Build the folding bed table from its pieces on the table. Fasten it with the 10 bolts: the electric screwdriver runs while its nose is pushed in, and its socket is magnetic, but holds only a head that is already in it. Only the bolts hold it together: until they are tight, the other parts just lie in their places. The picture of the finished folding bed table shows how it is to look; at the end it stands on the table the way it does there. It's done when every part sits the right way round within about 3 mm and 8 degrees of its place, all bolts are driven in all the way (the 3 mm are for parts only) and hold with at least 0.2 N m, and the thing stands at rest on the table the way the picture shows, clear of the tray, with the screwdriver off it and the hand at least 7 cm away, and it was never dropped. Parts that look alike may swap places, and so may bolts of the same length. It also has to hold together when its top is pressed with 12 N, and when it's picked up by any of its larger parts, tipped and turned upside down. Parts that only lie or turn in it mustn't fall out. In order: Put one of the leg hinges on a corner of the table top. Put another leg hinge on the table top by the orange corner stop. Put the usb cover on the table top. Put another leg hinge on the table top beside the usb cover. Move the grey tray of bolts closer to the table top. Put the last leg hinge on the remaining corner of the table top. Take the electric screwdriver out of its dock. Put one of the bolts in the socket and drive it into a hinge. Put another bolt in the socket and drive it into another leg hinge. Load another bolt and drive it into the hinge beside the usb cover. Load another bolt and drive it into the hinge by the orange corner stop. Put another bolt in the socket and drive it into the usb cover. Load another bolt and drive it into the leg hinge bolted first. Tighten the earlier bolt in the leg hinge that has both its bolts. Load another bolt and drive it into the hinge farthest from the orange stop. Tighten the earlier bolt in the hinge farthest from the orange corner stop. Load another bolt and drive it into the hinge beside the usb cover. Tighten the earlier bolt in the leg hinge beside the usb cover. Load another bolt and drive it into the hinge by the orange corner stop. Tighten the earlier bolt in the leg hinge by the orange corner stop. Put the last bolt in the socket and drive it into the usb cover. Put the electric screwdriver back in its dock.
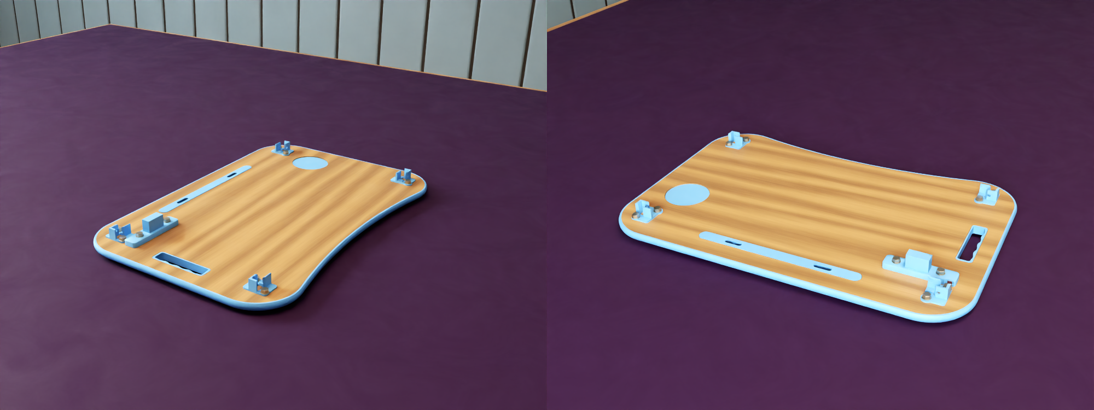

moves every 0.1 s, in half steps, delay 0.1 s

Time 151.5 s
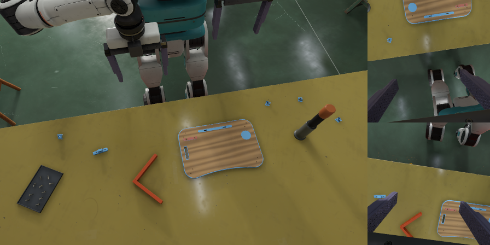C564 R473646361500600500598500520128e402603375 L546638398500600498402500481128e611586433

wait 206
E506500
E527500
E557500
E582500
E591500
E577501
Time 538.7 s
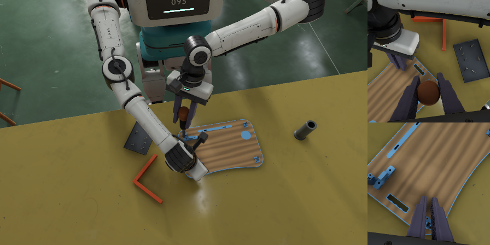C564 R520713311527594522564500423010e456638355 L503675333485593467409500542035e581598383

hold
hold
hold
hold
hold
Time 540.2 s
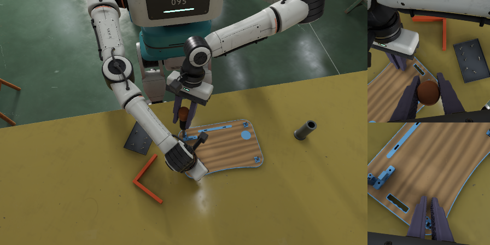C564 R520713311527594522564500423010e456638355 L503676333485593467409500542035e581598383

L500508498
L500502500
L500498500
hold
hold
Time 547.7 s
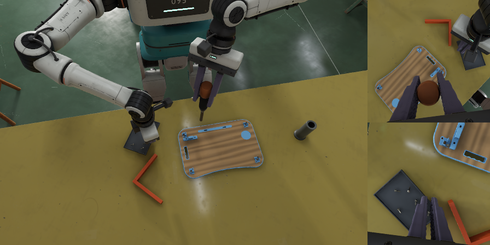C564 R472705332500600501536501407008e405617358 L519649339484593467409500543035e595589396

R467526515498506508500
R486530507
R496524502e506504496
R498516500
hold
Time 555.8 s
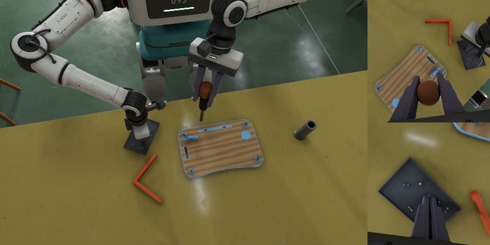C564 R464715336494600499532501405002e402620359 L519649339484593467409500542035e595588396

R516478501507500482500
R528478503513500468500
R538482505518500455500
R548486504520500441500
R554488506523498433500 L496498500
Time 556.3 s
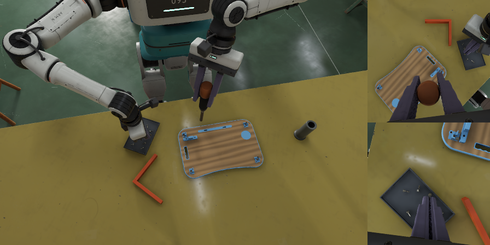C564 R469709336517598507532502405002e394622364 L519649339484593467409500542035e595588396

R556484504525498431500 L490498500
R554482504525500433500 L478500497
R552482502523500433500 L458500492
R550480502521500433500 L442498490
R548478502520500437500 L436498488
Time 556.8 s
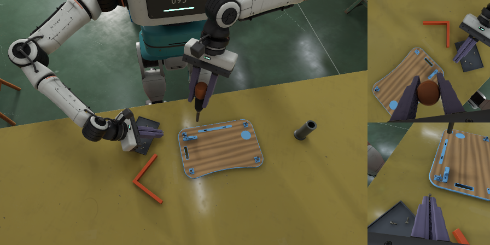C564 R484705337570566527534502406002e386639371 L514649338484593467409500543035e591588393

R546478504518500445500e528564501 L442498488
R546482506514500458500 L458498492
R544486510509502472500 L474498497
R540492514505500486500
R532496511 L498498500
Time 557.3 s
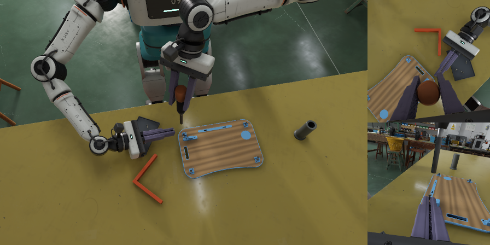C564 R496701338591525534535501406002e393655371 L500649336485593467409500542035e579587388

R522498507
R512498504
hold
R500500502
hold
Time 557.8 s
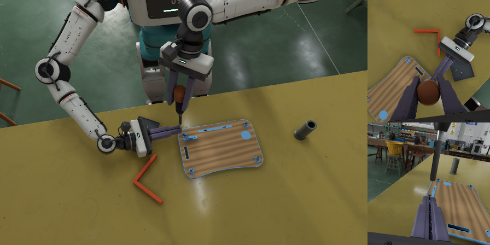C564 R501700340591523534535501406002e395656371 L500649336484593467409500542035e579587388

hold
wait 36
L500500502500504500500
L498508502500520500500
L496514504500534500500e516518495
L496520504500538500500
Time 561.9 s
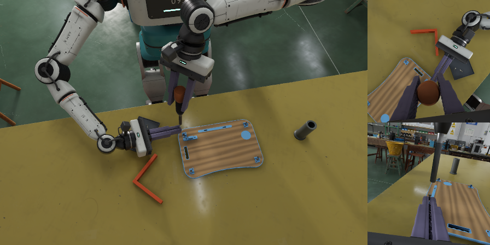C564 R501700340591523534535501406002e394656371 L500651336481593468414500551035e580588387

L494522504500538500500
L496518504500530500500
L498514502500522500500
R500498500 L498508502
L500504500
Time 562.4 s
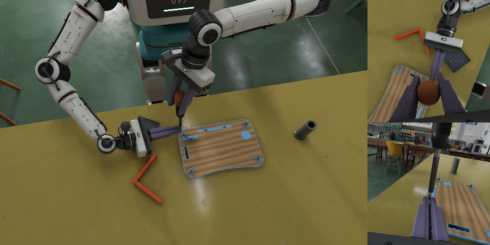C564 R501700340591523534535501406002e395656371 L499656337473593475432500573035e584595385

L500504500500500500500
hold
L500502500500498500500
L502500500500492500500
L502500500500482500500
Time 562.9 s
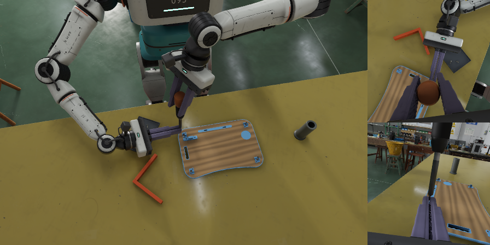C564 R501700340591523534535501406002e395656371 L498657336473593474431500572035e584596385

L504500498500470500500
L504502498500464500500
L504502498500464500500e482476505
L504500498500464500500
L506500498502462500500
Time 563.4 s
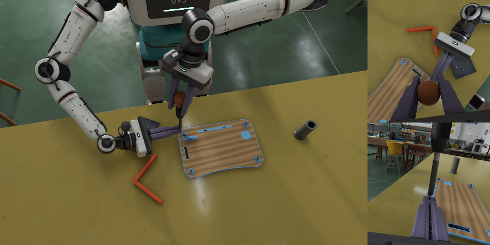C564 R501700340591523534535501406002e394656371 L500657336482593468413500549035e581591386

L506500498502462500500
L506500498500464500500
L504500500500464500500
L504500500500462500500
L504500500500462500500
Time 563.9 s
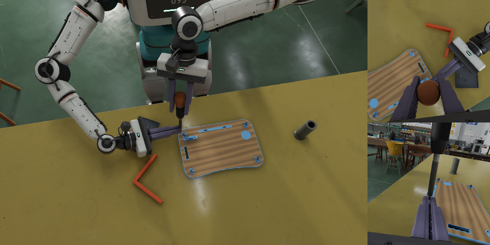C564 R501700340591523534535501406002e394656371 L501657336494593464401500516035e575587386

L506498500500464500500
L506498500500464500500e472484503
L506498500500462500500
L506498502500462500500
L504500502500464500500
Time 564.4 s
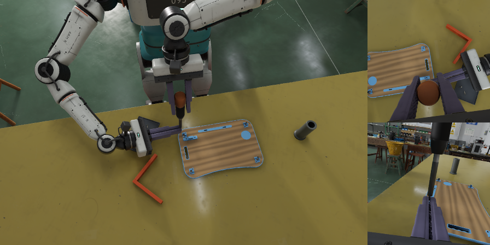C564 R501700340591523534535501406002e394656371 L503657336507593464402500480035e567583387

L504500502500464500500
L504498502500470500500
L500498502500494500500
L498498500500520500500
L496500500500532500500
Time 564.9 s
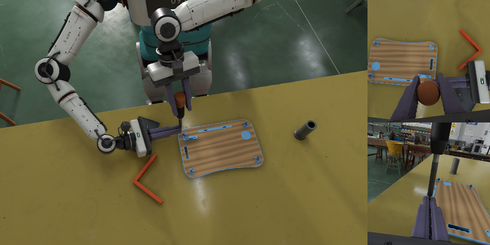C564 R501700340591523534535501406001e394656371 L504658336515593466408500461035e562582387

L496500498502532500500
L494500498502532500500e522504501
L496500500500530500500
L498500502500518500500
hold
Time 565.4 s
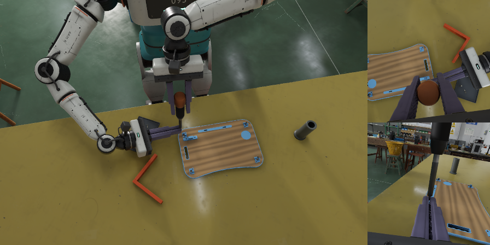C564 R501700340591523534535501406002e394656371 L503658336504593463401500489035e568583387

hold
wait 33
R500500500500500500514
R500500500500500500508
hold
hold
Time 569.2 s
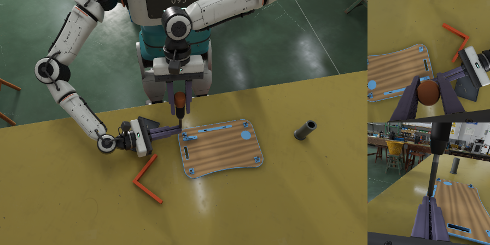C564 R501700340591523534535501406002e395656371 L503658336504593464401500490035e569583387

hold
R496502500 L500494500
R492502498 L500488500
R484502493 L500482498
R478504489 L500480494500502500500
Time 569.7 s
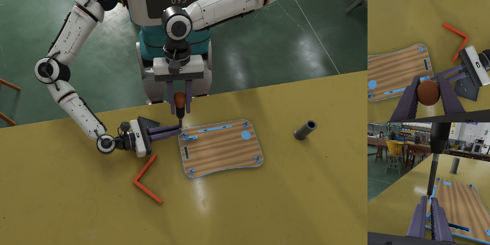C564 R500700339591523534535501406010e394656371 L503657336504593464401500490035e569583387

R485506483498500504500 L505482478500506500500
R499510478498500506500 L510488460500510500500
R521512471496500510500 L514498439500516500500
R539512464495500516500 L519508423500522500500
R554512458493500518500 L521514415498524502500
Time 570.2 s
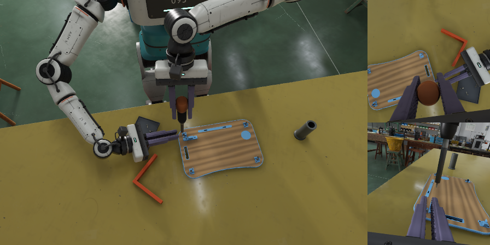C564 R499702334590528534535500406010e397656369 L504654327501593464400501498035e569586385

R560514456491502520500 L521514413498524502500
R556518460493502518500 L519514415498522500500
R547518466493500514500 L517516419498522500500
R533520477496500510500 L513524434498518500500
R519520487498502508500 L510530452498514500500
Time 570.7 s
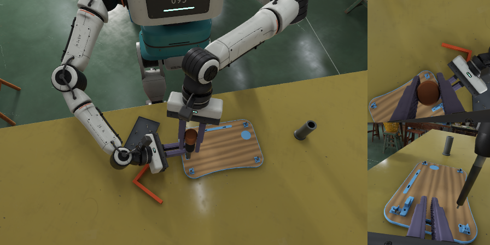C564 R513706324584543532535501406010e414653360 L510659304493593465402500520035e568598379

R508522494498502504500 L503530474
R502520498 L500528488498502500500
R500516500 L500522496
R500510500 L500516500
R500506500
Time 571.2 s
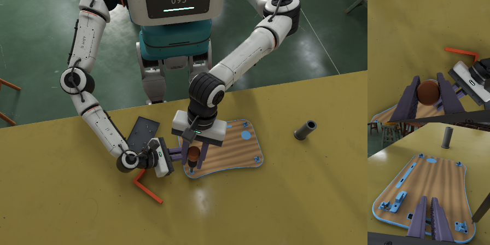C564 R516712322583546531534500406010e419654359 L512667296491593464403500526035e566604377

R500508502
hold
hold
hold
hold
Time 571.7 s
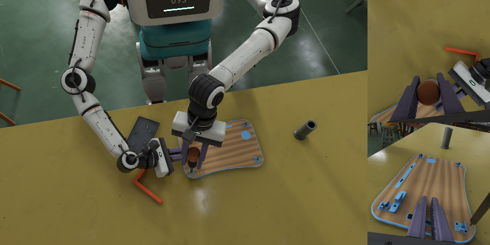C564 R516712322584546530534500406010e419655359 L511668297491593464403500526035e566605377

hold
hold
hold
hold
hold
hold
L500500500
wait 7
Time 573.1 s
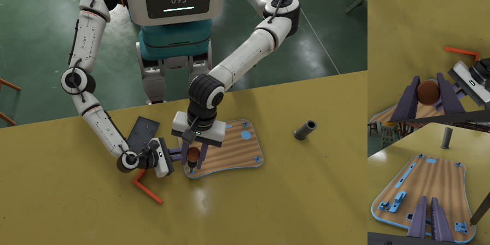C564 R516712322584546530534500406010e419655359 L511668297491593465403500526035e566605377

hold
hold
hold
hold
hold
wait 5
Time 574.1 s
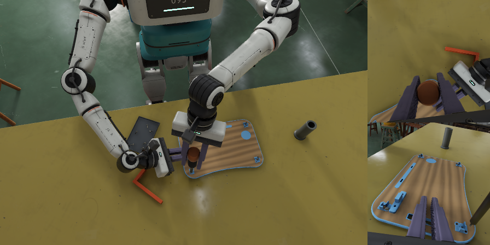C564 R516712322584546530534500406010e419655359 L511668297491593465403500526035e566605377

hold
hold
hold
hold
hold
hold
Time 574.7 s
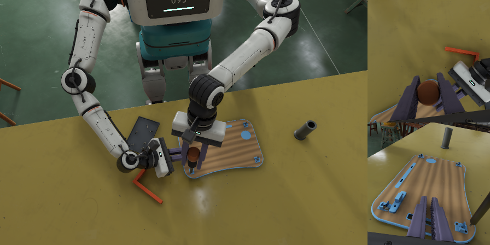C564 R516712322584546530534500406010e419655359 L511668297491593465403500526035e566605377

hold
L500502500
L500510500
L500514502e500500500
L500514500
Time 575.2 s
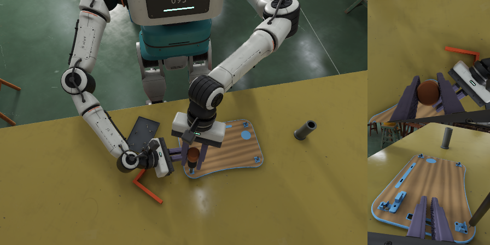C564 R516712322584546530534500406010e419655359 L511670297491593465403500526035e566605376

L500508500
L500506500
L500504500
L500504500
hold
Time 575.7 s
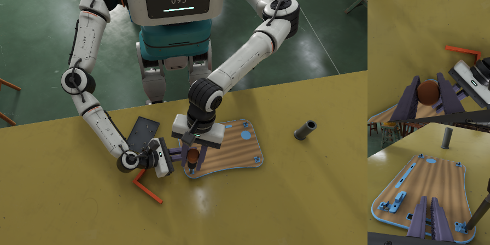C564 R516712322584546531534500406010e419655359 L511672297491593464403500526035e566606376

hold
hold
hold
hold
hold
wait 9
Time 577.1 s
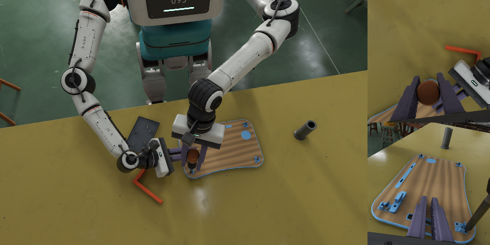C564 R516712322584546531534500406010e419655359 L511672297491593465403500526035e566606376

hold
hold
hold
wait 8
L500500498
L500502498
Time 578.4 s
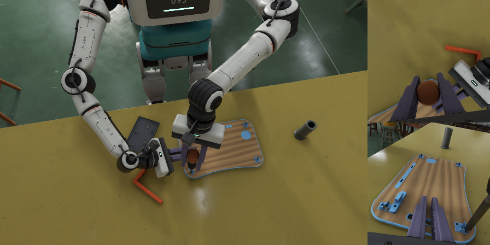C564 R516712322584546531534500406010e419655359 L511672297491593464403500526035e566606376

L500504498
L500504500
L500504500
L500504500
hold
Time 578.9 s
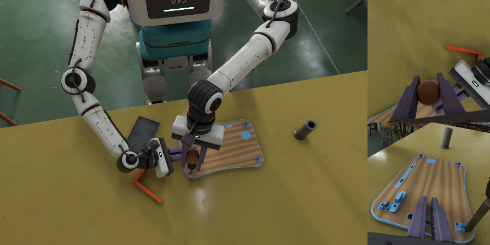C564 R516712322584546531534500406010e419655359 L511674296491593465403500526035e566607376

hold
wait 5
L500500500
L500502500
L502504500
hold
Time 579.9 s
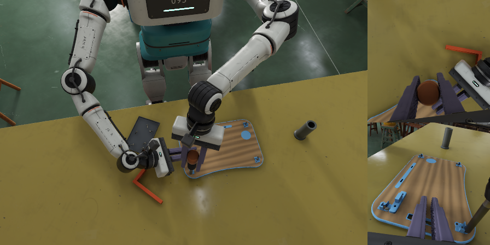C564 R516712322584546531534500406010e419655359 L511674296491593464403500526035e566607376

L500500500
hold
hold
hold
hold
L500500500
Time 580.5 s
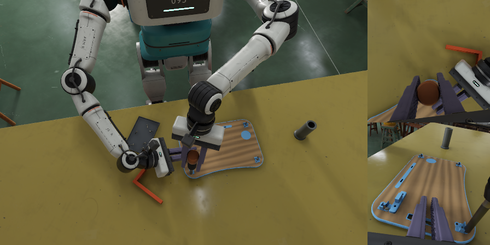C564 R516712322584546530534500406010e419655359 L511675297491593465403500526035e566607376

L500502500
L500506500
L500508500
R498508500 L500510500
L500512500
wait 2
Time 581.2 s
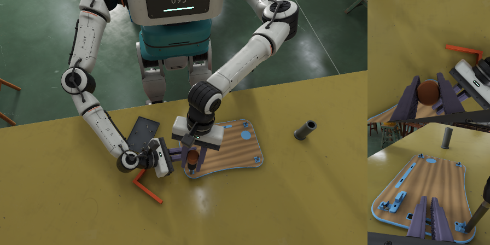C564 R516712322584546530534500406010e419655359 L511675297491593464403500526035e566607376

hold
hold
L500510498
hold
L500510500
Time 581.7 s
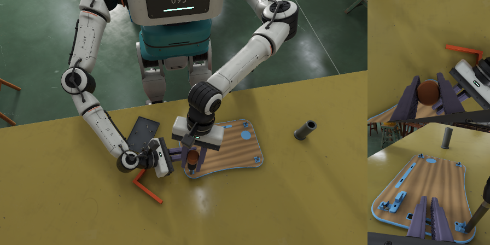C564 R516712322584546530534500406010e419655359 L511675297491593465403500526035e566607376

L500510500
hold
hold
L500510500
hold
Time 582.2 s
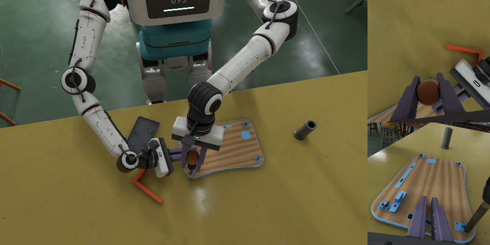C564 R516712322584546530534500406010e419655359 L511675297491593464403500526035e566607376

hold
L500510500
hold
hold
L500510500
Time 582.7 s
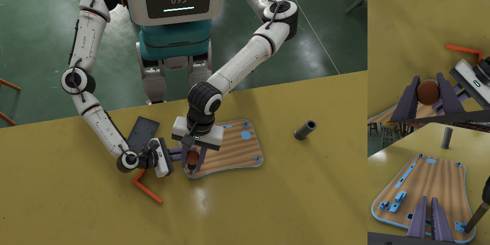C564 R516712322584546530534500406010e419655359 L511676297491593464403500526035e566608376

hold
hold
L500510500
L500508500
L500502500
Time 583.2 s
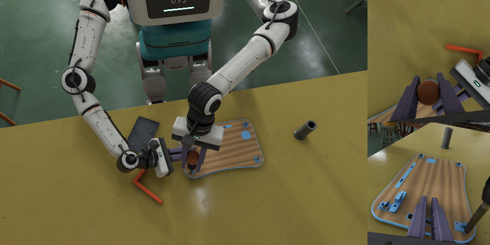C564 R516712322584546530534500406010e419655359 L511676297491593464403500526035e567608376

L500498498
hold
hold
hold
hold
hold
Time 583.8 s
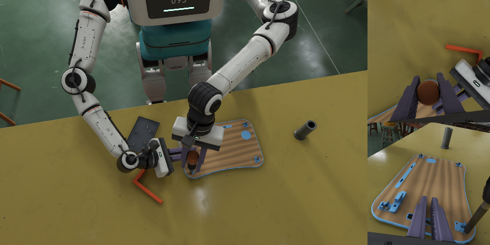C564 R516712322584546530534500406010e419655359 L511675297491593465403500526035e566608376

hold
hold
hold
hold
hold
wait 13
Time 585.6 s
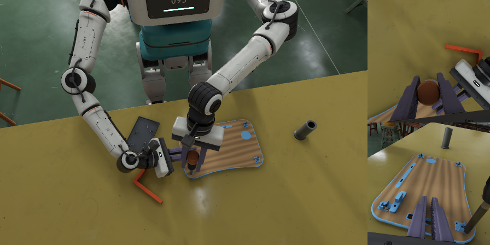C564 R516712322584546530534500406010e419655359 L511675297491593465403500526035e566607376

hold
hold
hold
hold
hold
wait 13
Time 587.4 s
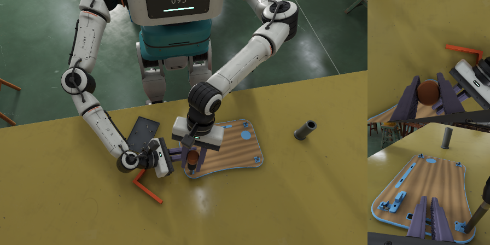C564 R516712322584546530534500406010e419655359 L511675297491593465403500526035e566607376

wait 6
L500498500
L500496500
L500490500
L502484500
L500474500
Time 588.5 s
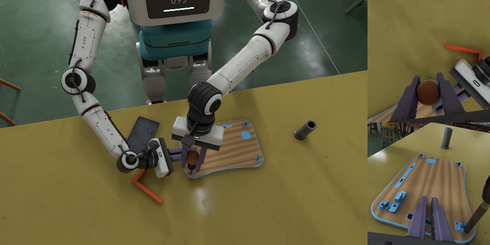C564 R516712321584546531534500406010e419655359 L511675297491593465403500526035e567607376

L500470500
L498460504500502500500
L498448512
R498502502e498490496 L493440528500504500500
R498494502 L486434542500506500500
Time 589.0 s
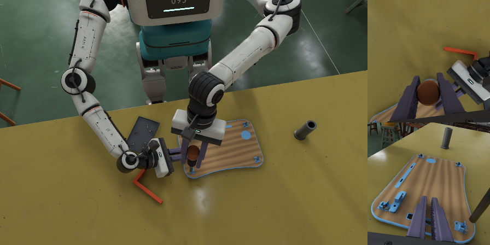C564 R516712321584546531534500406010e419655359 L511665298490593464404500527035e567603377

R498480502498498502500 L482436557502508500500
R494468504494496504503 L481440569502508500500
R482468509482492505503 L481452575500508500500e525458525
R471476517470486509503 L479466575500510500500
R457486522457478514503 L479482575502510500500
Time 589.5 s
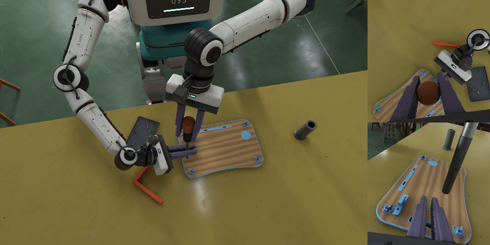C564 R514706323581550530537495407010e414649358 L506649314488593465406500533035e573592383

R447496528447468518500 L479496575502510500500
R439500532443462522496 L481504569502508500500
R437500534445460524500 L484510559502508500500e512488512
R437502532449456524500 L488508542
R439504532453452526500 L493506526500504500500
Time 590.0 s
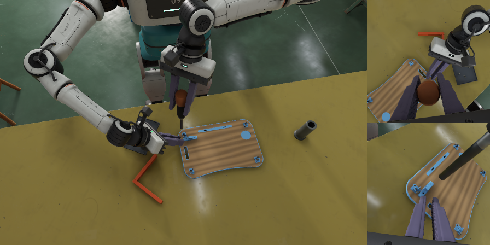C564 R500704330562575520565464433007e399635361 L501648332485593466409500541035e578587387

R437502534457450530500e482450507
R437502534459448530500
R435500531463446533500
R435500531467446535500 L500498502
R437500532473446535500
